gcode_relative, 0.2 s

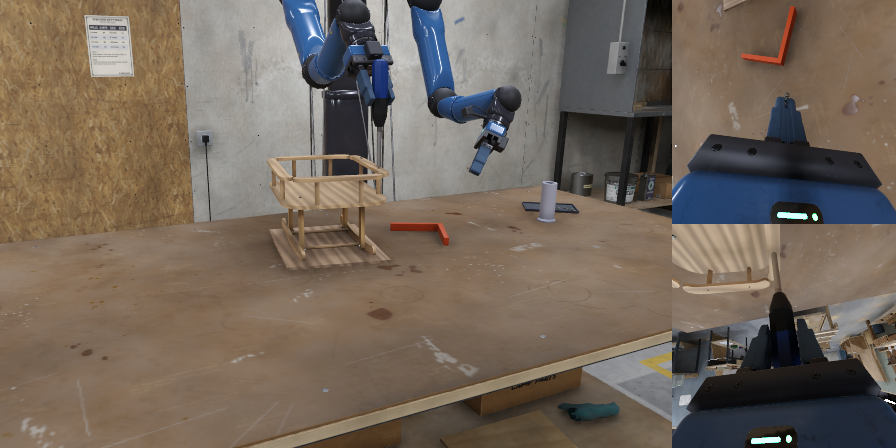R 792 -170 344, 62 10 -78, -16 99 0, 36. L 609 163 145, 31 -53 -79, -87 17 -46, 2. Base. Camera 1982 -561 406, -94 23 -26, 24 97 0

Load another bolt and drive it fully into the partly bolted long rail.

T1 G91 G1 X0.0 Y0.0 Z0.0 A0.0 B0.0 C0.0 S0.3
T2 G91 G1 X10.7 Y-46.7 Z4.7 A-7.4 B3.9 C1.1 S0.3
